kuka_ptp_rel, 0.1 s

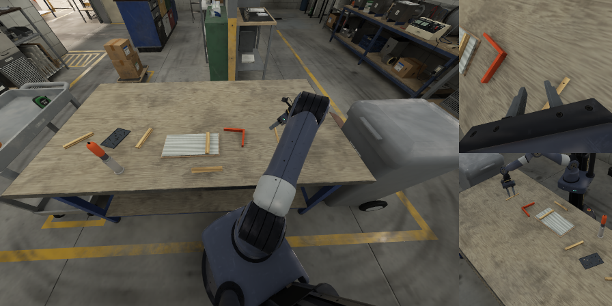R joints 53 67 45 33 79 -86, 517 -400 56, 34 43 -83, 45 -85 -26, 38. Torso joints 430. Base. Camera 9 120 688, 55 -25 -80, -42 -91 0

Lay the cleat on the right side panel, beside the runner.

PTP_REL {A1 -0.87, A2 -0.86, A3 0.44, A4 -3.28, A5 -0.94, A6 6.71}
GRIP(41.1)
